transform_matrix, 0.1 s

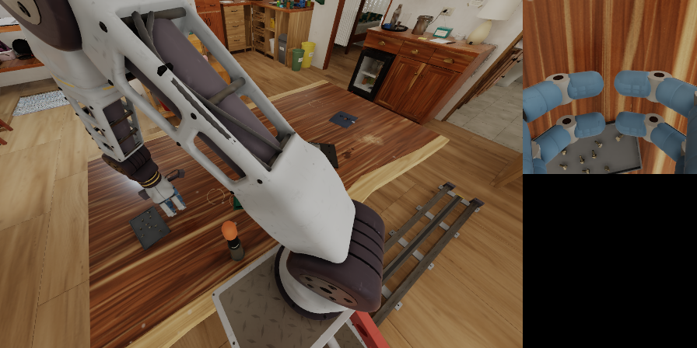R 705 221 826, -10 -12 -99, -99 -3 11, 7, tips 18 -12 130, 18 11 130, -18 12 130, -18 -12 130. Base. Head -34 50. Camera 270 147 1388, 53 -36 -77, -56 -83 0
matrix: 0.047 -0.994 -0.103 0.705 -0.993 -0.035 -0.116 0.221 0.112 0.108 -0.988 0.826; gripper: 0.007; thumb: 0.018 -0.012 0.130; index: 0.018 0.011 0.130; middle: -0.018 0.012 0.130; ring: -0.018 -0.012 0.130
base: 0.000 0.000 0.000
head: -0.595 0.873

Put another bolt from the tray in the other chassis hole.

matrix: 0.342 -0.939 0.029 0.710 -0.928 -0.343 -0.149 0.275 0.150 0.024 -0.988 0.824; thumb: 0.018 -0.011 0.130
